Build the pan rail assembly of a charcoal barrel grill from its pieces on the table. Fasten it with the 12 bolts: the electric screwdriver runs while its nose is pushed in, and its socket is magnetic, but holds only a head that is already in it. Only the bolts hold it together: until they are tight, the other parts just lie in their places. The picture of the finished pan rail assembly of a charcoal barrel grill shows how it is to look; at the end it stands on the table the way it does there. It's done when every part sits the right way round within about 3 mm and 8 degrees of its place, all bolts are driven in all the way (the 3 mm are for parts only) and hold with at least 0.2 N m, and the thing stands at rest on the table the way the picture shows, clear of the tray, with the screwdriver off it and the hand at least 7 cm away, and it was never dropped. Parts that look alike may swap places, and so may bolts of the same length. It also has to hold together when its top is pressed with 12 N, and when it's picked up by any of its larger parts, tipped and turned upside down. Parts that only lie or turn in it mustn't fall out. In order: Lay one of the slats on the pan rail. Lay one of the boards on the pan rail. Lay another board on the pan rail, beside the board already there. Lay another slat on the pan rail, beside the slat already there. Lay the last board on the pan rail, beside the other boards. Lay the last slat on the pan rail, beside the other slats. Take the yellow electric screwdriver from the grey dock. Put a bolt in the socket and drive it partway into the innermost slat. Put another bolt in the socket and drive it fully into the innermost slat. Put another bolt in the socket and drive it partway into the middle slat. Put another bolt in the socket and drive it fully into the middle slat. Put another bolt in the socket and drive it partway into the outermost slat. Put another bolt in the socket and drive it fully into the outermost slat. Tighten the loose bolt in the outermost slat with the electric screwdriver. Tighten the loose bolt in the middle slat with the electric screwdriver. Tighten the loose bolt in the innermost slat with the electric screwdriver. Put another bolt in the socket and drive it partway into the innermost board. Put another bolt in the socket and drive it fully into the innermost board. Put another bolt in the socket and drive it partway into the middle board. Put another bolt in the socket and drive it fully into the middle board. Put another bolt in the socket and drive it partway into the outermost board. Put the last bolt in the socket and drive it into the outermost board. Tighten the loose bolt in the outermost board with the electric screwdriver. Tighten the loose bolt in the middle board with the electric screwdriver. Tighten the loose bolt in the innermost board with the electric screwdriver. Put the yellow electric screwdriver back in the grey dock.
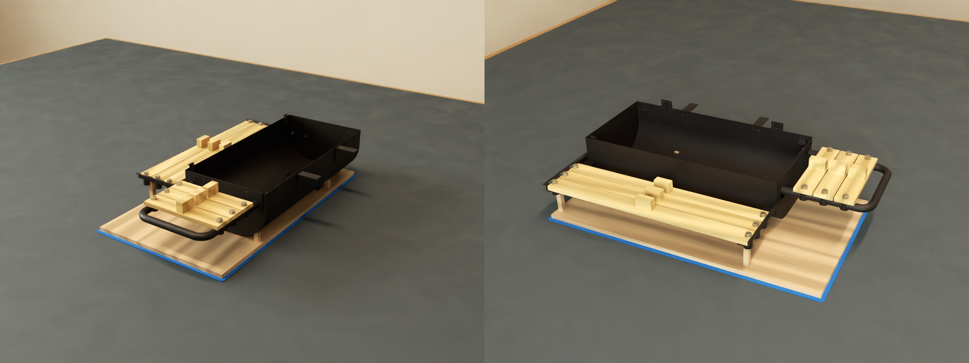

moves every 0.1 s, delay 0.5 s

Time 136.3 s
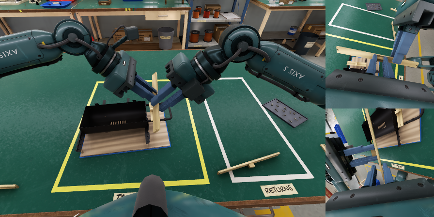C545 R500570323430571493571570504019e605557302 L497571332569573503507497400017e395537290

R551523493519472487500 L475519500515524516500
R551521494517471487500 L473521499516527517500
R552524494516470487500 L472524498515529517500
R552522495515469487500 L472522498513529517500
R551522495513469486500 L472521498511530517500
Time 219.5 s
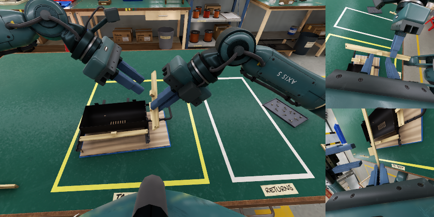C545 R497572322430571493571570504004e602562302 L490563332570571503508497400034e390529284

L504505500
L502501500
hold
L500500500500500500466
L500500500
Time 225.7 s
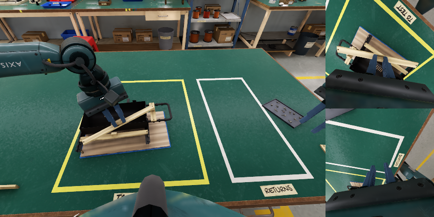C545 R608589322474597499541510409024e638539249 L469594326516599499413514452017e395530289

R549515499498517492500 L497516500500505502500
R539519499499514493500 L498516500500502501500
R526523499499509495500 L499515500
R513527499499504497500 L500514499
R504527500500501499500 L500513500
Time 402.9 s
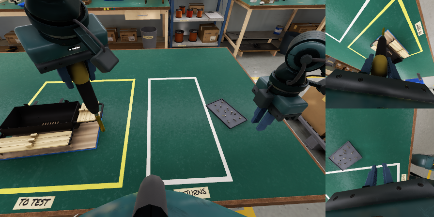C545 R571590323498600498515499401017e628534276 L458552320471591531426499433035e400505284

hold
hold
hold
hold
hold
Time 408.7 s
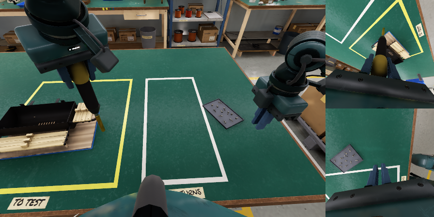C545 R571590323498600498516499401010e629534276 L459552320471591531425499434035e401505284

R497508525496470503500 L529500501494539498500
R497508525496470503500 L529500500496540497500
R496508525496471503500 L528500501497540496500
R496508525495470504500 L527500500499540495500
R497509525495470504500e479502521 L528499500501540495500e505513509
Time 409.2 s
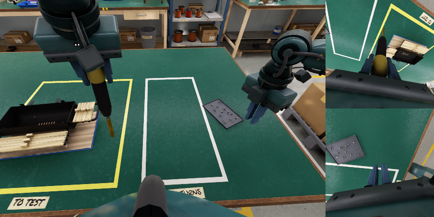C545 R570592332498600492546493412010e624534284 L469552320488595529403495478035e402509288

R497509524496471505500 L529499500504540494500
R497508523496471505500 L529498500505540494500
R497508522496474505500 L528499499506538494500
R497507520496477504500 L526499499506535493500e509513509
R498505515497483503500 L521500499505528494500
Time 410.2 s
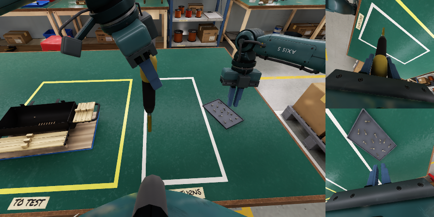C545 R565602357501597474600497495010e602539305 L498553322536592513463502593035e409524298

hold
hold
hold
hold
hold
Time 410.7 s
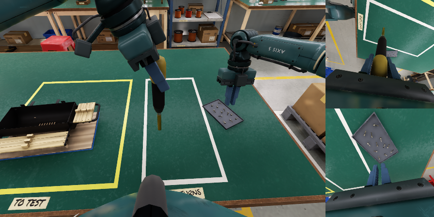C545 R564603360502596473600499507010e599540308 L502553323542590509480499598035e411527299

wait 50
R499502501501499500503
R497508505503495501503
R494514508506491502496
R492520511509487502500
R490522512510485502500
R489523512511485502500
R490522511510486502500
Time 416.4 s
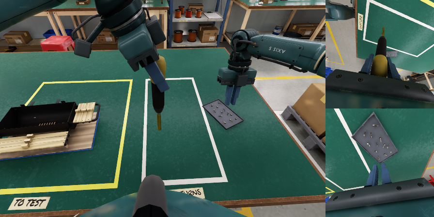C545 R564603360502596473600499507013e599540308 L502553323542590509480499598035e411527299

R494519507507490502500
R497514504504495501500
R499507502
R499502501
hold
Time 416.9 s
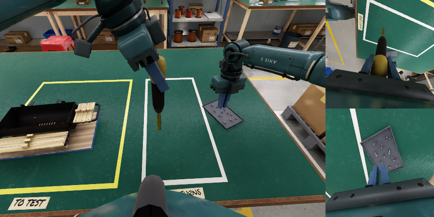C545 R560613366503599489596500528008e598544308 L502553323542590509480500598035e411527299

hold
hold
hold
hold
hold
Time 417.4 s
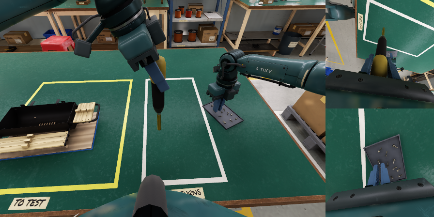C545 R558619368502600496593499537008e598546308 L502553323542590509480499598035e411527299

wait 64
R500501500
R500504500
R500506500500501500500
R500506500
R500505500500501501500
R500505500
R500504500
R499503500
R499503500
R500503500
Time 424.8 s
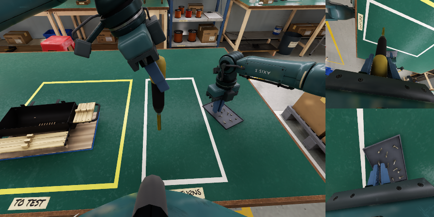C545 R558621368502600496593499536008e598547308 L502553323542590509480499598035e411527299

R500503500
R500503500
R500500500
hold
hold
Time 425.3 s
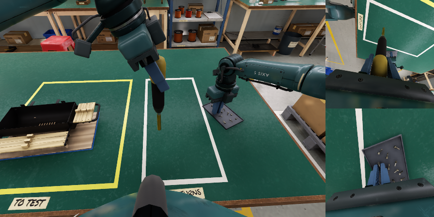C545 R558623368501600496593500536008e597549308 L502553323542590509480499598035e411527299

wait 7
R500500500500500500492
hold
hold
hold
hold
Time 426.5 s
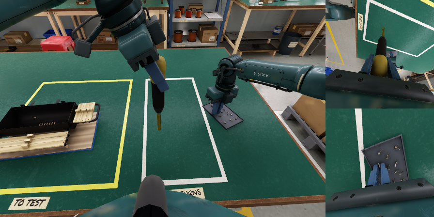C545 R558623368501600496593500536008e597549308 L502553323542590509480499598035e411527299

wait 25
R500497500
R500489500 L502499500
R497482497501498503500 L503500500
R490481489502492511500 L505500500
R482486481503485520500 L506500500
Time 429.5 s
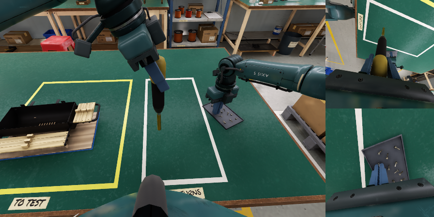C545 R558623368501600496593500536002e597549308 L502553323542590509480499598035e411527299

R477492475504480528500 L508501500
R474495472506478532500 L510501500
R473496471508477533500 L512502500
R473495470510478533500 L513502500
R473494470513480533500 L514502501
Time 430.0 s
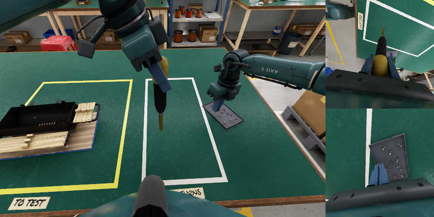C545 R555616365492600497590509543002e601547306 L503554323542590509480500598035e412527300

R474493471515482533500 L514502501
R475492471518484533500 L514503500
R476491471519486534500 L512503500
R478492471521489533500 L510503501
R479493472522491533500 L509503501
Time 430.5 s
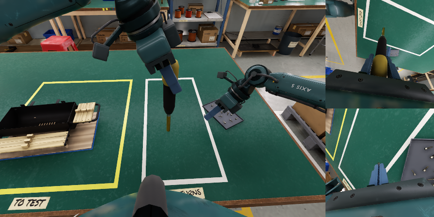C545 R542613350441580496551541575002e616554292 L509555323542590509480500598035e416527302

R480492473522493532500 L506505500
R481491475520495528500 L503506500
R481493481515497521500e489525490 L500506500
R481496488510498513500 L500505500
R481499494505499506500 L500504500
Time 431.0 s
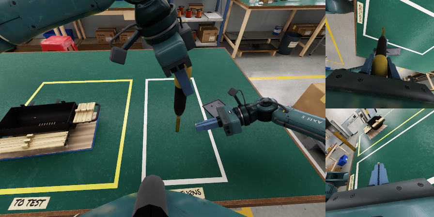C545 R530608335406535497507529596002e622568278 L516557324542590509480499598035e422527304

R484501497
R491501499 L499500499
R497500500500500500500
hold
L500499500
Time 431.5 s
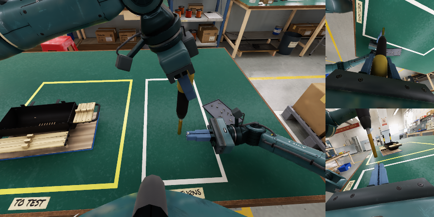C545 R521605325400498495495502600002e618583271 L517560324542590509480499598035e423528305

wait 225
L500499500500496500500
L500499501500490500500
L500499501500485499500
L499499502500483499500e499489498
L499499502500481500500
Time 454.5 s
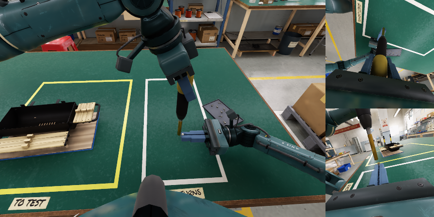C545 R518606324400498495495502600002e616585271 L517561324542590509480500598035e423529305

L498499502500481500500
L499500501500481500500
L498499501500481500500
L499499501500481501500
L499499502500481500500
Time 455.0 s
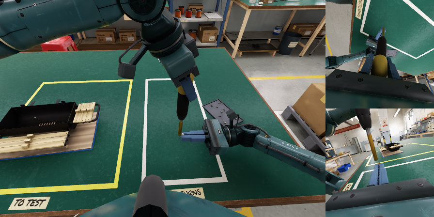C545 R518606324400498495495502600002e616585271 L517561324540590516462500593035e423527304

L499499502500481500500
L498498502500481500500
L499498501500481500500e510488498
L499499501500481500500
L498499500500481500500
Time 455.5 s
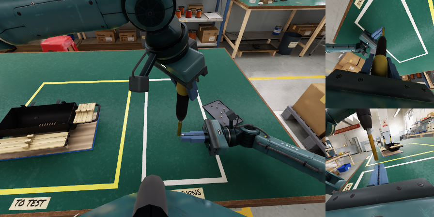C545 R518606324400498495495502600002e616585271 L516562325531590529433499574035e425522304

L498499500500481500500
L498499500500481500500
L498499500500481500500
L498499500500483500500
L498499500500487500500
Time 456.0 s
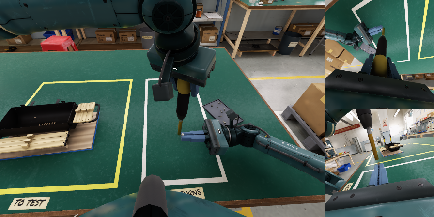C545 R518605324400498495495502600002e616585271 L516561325520590538412499547035e430516304

L498499500500492500500
hold
hold
hold
hold
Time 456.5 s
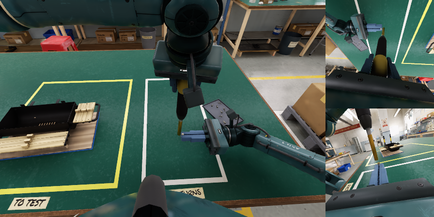C545 R518605324400498495495502600002e616585271 L515561325506590542401499515035e436513304

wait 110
R497500499
R495500499
R494500498
R495500498
R496499498
R497499498
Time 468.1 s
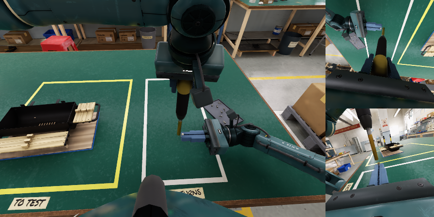C545 R518605324400498495495502600002e616585271 L514561325503590542400499508035e437512304

R498498499
R499498500
R499497500
R499497500
R500496500
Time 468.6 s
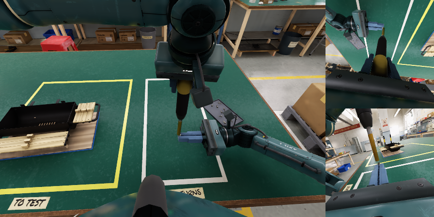C545 R515605323400498495495502600002e615585272 L514561325503590542400499508035e437512304

hold
hold
R500500500 L500500500
hold
hold
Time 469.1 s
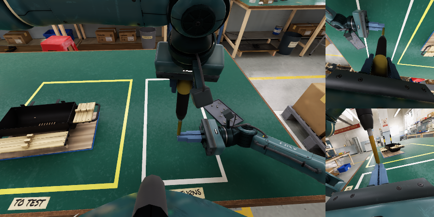C545 R514604323400498495495502600002e615585272 L514561325503590543400499508035e437512304

hold
hold
hold
hold
hold
hold
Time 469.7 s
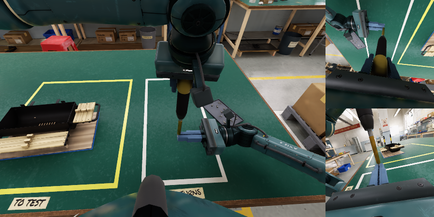C545 R515604323400498495495502600002e616585272 L514561325503590543400499508035e437512304

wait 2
R499499500
R498499500
R497498500
R498498500500500499500
R499498500500500497500
R500498500500500495500
R501498500501500493500
R502498501501500491500
R502498500501500490500
R501498500500500491500
R501498499500499492500
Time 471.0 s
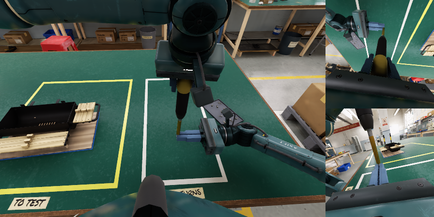C545 R514604323400500495495502600002e616584272 L514561325502590543400498508035e437512304

R501499500500500494500 L500501500
hold
hold
hold
hold
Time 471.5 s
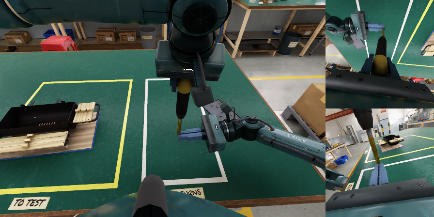C545 R514603323401516495495502600002e619578274 L514560325502590543400499508035e437512304

R500498500
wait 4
L501500500500505500500
L501500499500510500500
L501500499500515499500
L502500499500518499500
L502500499500519500500
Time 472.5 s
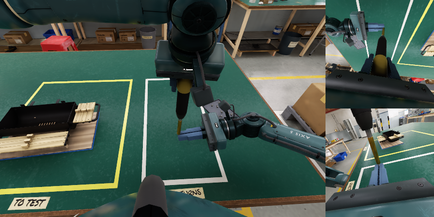C545 R515603323403522495495502600002e620575275 L514560325503590543400499508035e437512304

L502500499500519500500
L502501499500519499500
L502501499500519500500
L502500499500519500500
L502500499499519500500
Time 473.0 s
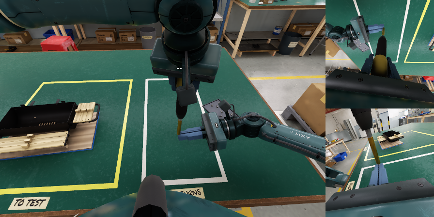C545 R515603323403522495495502600001e620575275 L515560325511590542404499527035e433514304

L501500499499519499500e490508500
L501500498500519499500
L502500498500519500500
L502500498500519500500
L501500498500519499500
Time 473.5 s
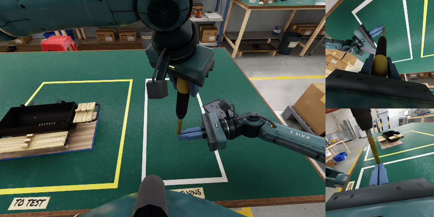C545 R515603323403522495495502600002e620575275 L516560325524590536419499558035e428519304

L500500498500519499500
L501500498499519500500
L501499499499519500500
L501499498500517500500
L500499498500513499500
